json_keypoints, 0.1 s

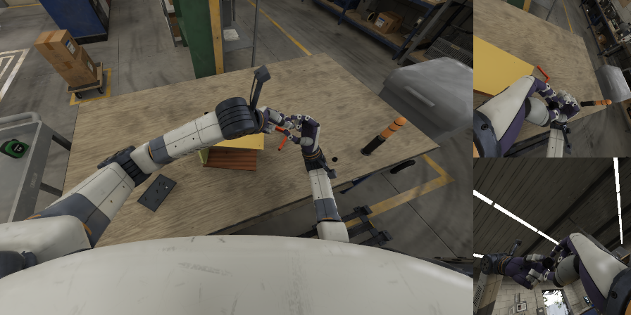R 480 -167 327, 0 91 42, 49 -37 79, 19, tips 15 23 124, 15 71 125, 6 43 74, -10 41 66, -21 39 59. L 478 -156 338, 1 -91 -42, -87 -22 45, 14, tips 15 -32 123, 23 -59 124, 5 -62 125, -10 -43 56, -22 -41 51. Base. Head 0 58. Camera 119 0 718, 53 0 -85, 0 -100 0
{"right": {"points": [480.3, -275.9, 276.6, 470.8, -160.0, 312.0, 490.1, -174.3, 342.8], "thumb": [14.8, 23.0, 123.9], "index": [15.1, 70.9, 125.2], "middle": [5.9, 43.3, 73.7], "ring": [-9.9, 40.7, 66.4], "little": [-21.4, 39.0, 59.5]}, "left": {"points": [476.9, -47.2, 388.5, 463.1, -159.6, 345.3, 492.2, -152.3, 330.1], "thumb": [14.7, -32.0, 123.4], "index": [23.3, -58.8, 124.4], "middle": [5.5, -62.4, 125.1], "ring": [-10.5, -42.5, 55.9], "little": [-21.8, -41.4, 51.1]}, "base": [0.0, 0.0, 0.000], "head": [-0.001, 1.011]}

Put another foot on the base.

{"right": {"points": [480.3, -278.9, 274.6, 470.9, -163.0, 310.1, 490.0, -177.3, 340.6], "thumb": [14.6, 23.2, 123.9], "index": [14.7, 70.4, 125.1], "middle": [5.8, 43.5, 73.3], "little": [-21.5, 39.1, 59.5]}, "left": {"points": [476.9, -45.2, 389.5, 468.9, -156.1, 343.2, 486.4, -151.8, 334.2], "thumb": [15.5, -45.2, 119.0], "index": [22.3, -53.0, 122.7], "middle": [5.9, -54.0, 121.7], "ring": [-10.7, -42.8, 55.5], "little": [-21.3, -41.3, 51.4]}, "base": [0.0, -0.1, 0.000]}
